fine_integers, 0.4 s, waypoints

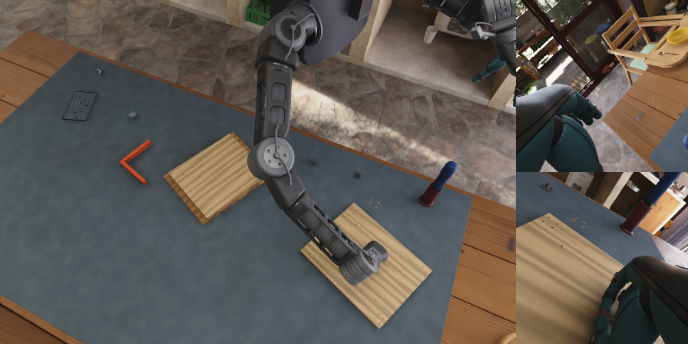R 533 -359 3, 0 4 -100, 6 100 4, 0, tips 19 39 104, 20 58 106, 7 44 68, -10 40 60. L 517 73 416, 0 0 -100, -100 0 0, 96, tips 15 12 123, 21 -106 124, 4 -106 125, -13 -107 122. Base. Camera 613 -894 1172, -39 38 -84, 70 72 0
53292,-35887,302,-926,-31391,-682,0,1929,3862,10443,2042,5757,10649,651,4378,6832,-997,4009,6005,51718,7314,41570,-22224,22188,16,9600,1511,1199,12309,2108,-10567,12423,400,-10621,12529,-1252,-10689,12155,0,0,0

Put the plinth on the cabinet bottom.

53182,-35887,277,-911,-31380,-673,0,1875,4913,9902,2107,4541,9970,652,4380,6436,-998,4125,5702,51685,7324,41557,-22225,22189,21,9600,1511,1199,12309,2108,-10567,12423,400,-10621,12529,-1252,-10689,12155,-6,11,-3
